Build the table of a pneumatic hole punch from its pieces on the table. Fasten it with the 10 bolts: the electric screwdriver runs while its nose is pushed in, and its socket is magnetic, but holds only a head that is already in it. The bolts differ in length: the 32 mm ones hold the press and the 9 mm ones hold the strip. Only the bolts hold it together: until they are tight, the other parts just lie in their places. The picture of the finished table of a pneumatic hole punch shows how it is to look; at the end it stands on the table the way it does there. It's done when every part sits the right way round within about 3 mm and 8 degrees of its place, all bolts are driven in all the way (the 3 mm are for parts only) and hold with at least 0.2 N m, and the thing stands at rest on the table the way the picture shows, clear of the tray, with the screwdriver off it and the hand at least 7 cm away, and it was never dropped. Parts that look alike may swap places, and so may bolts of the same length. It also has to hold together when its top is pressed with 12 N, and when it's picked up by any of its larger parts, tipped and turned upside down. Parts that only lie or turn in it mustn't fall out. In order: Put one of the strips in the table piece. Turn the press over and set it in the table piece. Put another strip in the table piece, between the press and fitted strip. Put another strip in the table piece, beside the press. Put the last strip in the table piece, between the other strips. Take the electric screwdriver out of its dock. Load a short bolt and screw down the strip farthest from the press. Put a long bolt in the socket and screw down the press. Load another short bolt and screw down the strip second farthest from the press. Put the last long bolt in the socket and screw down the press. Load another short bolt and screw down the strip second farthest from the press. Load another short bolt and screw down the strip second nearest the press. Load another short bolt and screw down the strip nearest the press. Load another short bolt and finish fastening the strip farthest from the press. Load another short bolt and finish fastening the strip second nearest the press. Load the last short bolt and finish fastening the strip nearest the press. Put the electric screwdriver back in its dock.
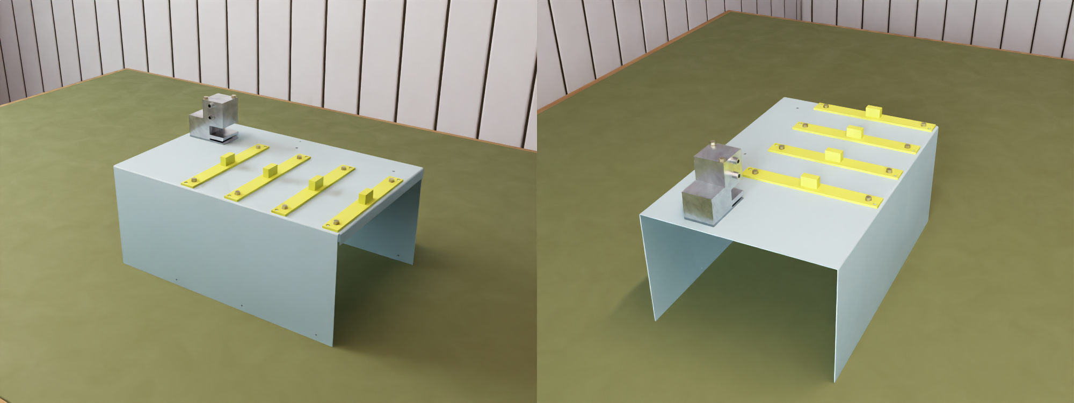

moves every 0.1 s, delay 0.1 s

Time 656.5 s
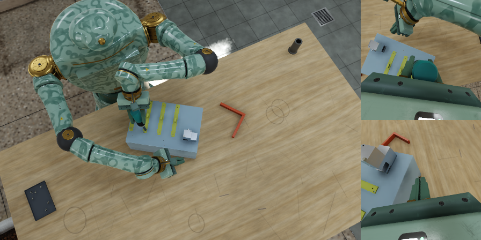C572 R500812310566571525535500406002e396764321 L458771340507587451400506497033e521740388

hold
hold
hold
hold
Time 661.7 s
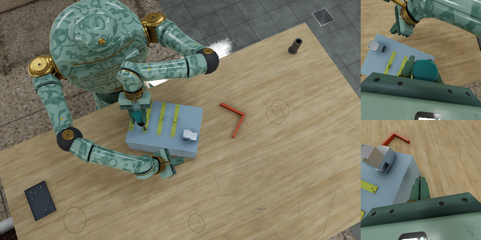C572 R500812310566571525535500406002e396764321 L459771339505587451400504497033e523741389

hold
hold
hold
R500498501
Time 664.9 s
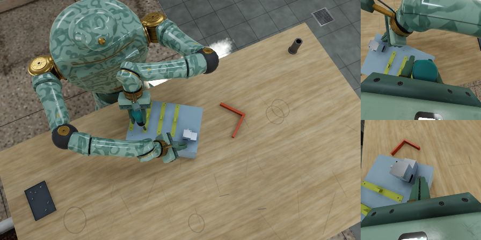C572 R503805324567570525535500406002e395756321 L459771340505587451400504497033e522741389

hold
hold
hold
hold
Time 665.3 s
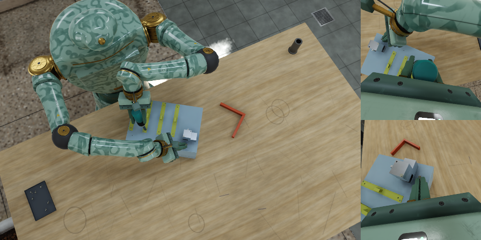C572 R503805324567570525535500406002e395756321 L459771340505587451400504497033e522741389

hold
hold
hold
hold
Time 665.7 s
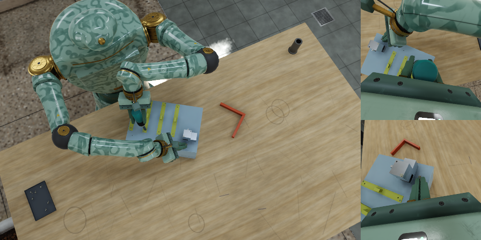C572 R503805324567570525535500406002e395756321 L459770340505587451400504497033e523741389

L499502500
L499501500
hold
L499500500
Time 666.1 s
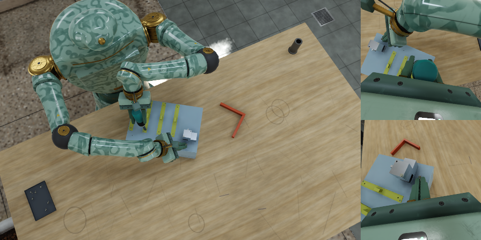C572 R503805324567570525535500406002e395756321 L459771340505587451400504497033e523741389

hold
hold
hold
hold
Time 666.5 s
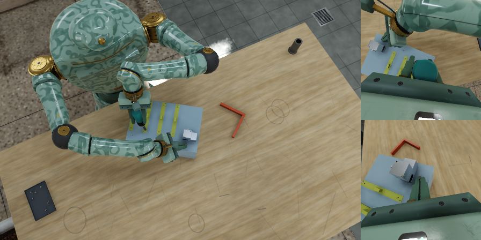C572 R503805324567570525535500406002e395756321 L459770340505587451400504497033e523741389

hold
hold
hold
hold
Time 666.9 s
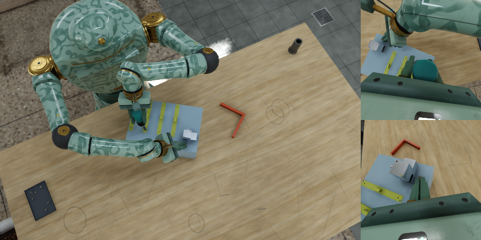C572 R503805324567570525535500406002e395756321 L459770340505587451400504497033e523741389

hold
hold
hold
L499502500
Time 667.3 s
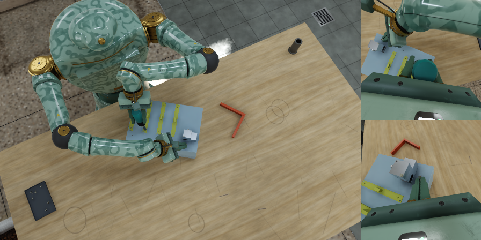C572 R503805324567570525535500406002e395756321 L459770340505587451400504498033e523741389

L499501500
L499500500
hold
hold
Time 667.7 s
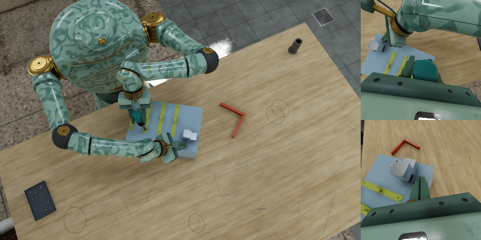C572 R503805324567570525535500406002e395756321 L459770340505587451400504497033e523741389

hold
hold
hold
hold
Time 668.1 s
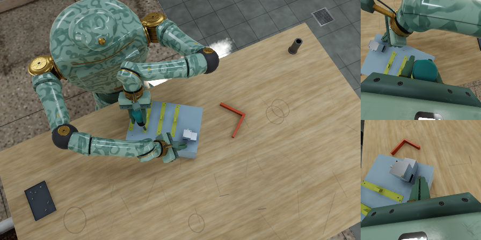C572 R503805324567570525535500406002e395756321 L459770340505587451400504498033e523741389

hold
hold
hold
L499502500
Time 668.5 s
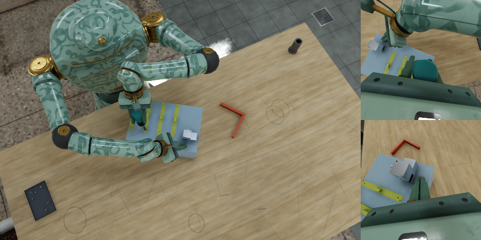C572 R503805324567570525535500406002e395756321 L459771340505587451400504497032e523741389

L499500500
L499500500
hold
hold
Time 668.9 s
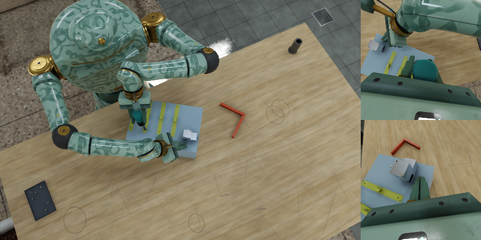C572 R503805324567570525535500406002e395756321 L459770340504587451400503498033e523741389

hold
hold
hold
hold
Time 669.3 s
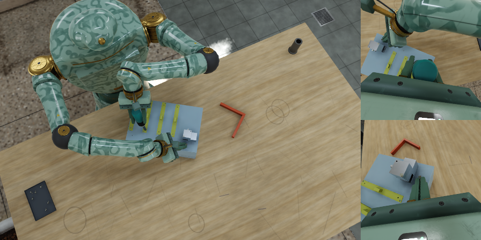C572 R503805324567570525535500406002e395756321 L459770340505587451400504498033e523741389

hold
hold
hold
hold
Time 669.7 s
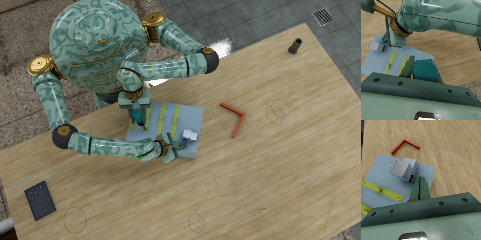C572 R503805324567570525535500406002e395756321 L459770340505587451400504497033e523741389

hold
hold
hold
hold
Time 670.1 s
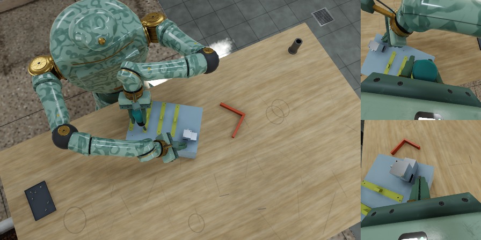C572 R503806324567570525535500406002e395756321 L459770340505587451400504497033e523741389

hold
hold
hold
hold
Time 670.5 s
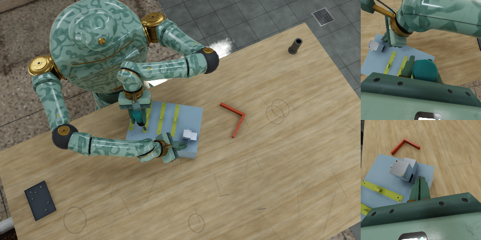C572 R503806324567570525535500406002e395756321 L459770340505587451400504498033e523741389

hold
hold
hold
hold
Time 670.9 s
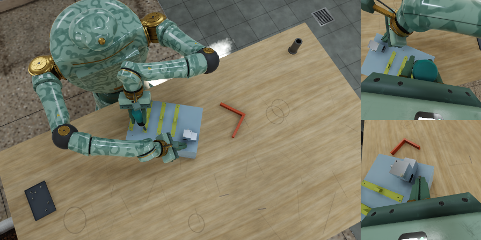C572 R503806324567570525535500406002e395756321 L459770340505587451400504498033e523741389

hold
hold
hold
hold
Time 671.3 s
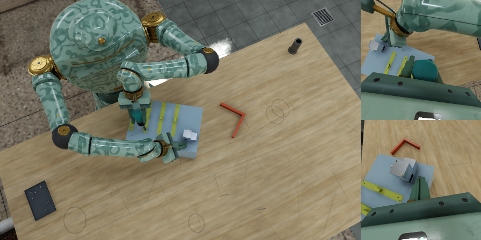C572 R503806324567570525535500406002e395756321 L459770340505587451400504498033e523741389

hold
hold
hold
hold
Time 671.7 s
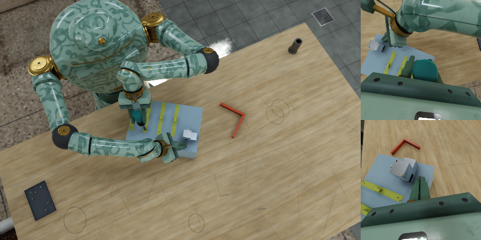C572 R503806324567570525535500406002e395756321 L459770340505587451400504497032e523741389

hold
hold
hold
hold
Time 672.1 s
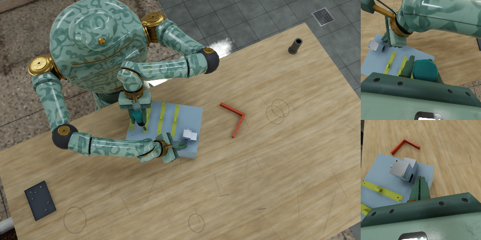C572 R503806324567570525535500406002e395756321 L459770340505587451400504497033e523741389

hold
hold
hold
hold
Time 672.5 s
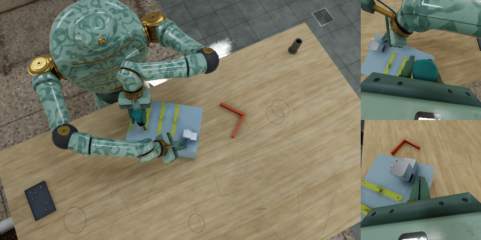C572 R503806324567570525535500406002e395756321 L459770340505587451400504497033e523741389

L499502500
L499501500
hold
hold
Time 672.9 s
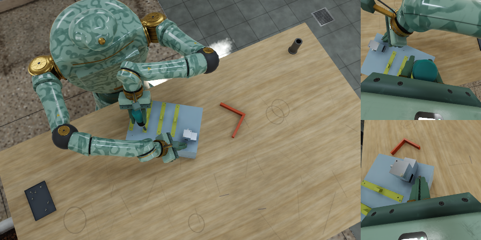C572 R503806324567570525535500406002e395756321 L459770340505587451400504497033e523740389

hold
hold
hold
hold
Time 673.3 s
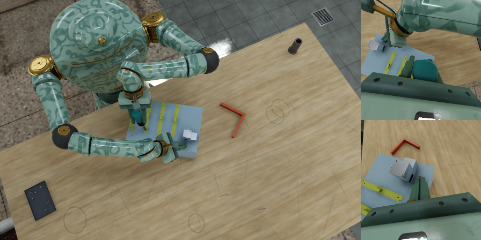C572 R503806324567570525535500406002e395756321 L459770340505587451400504498033e523741389

hold
hold
hold
hold
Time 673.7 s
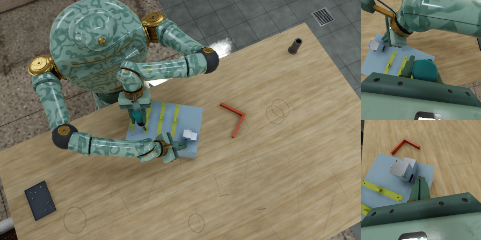C572 R503806324567570525535500406002e395756321 L459770340505587451400504497033e523741389

hold
hold
hold
hold
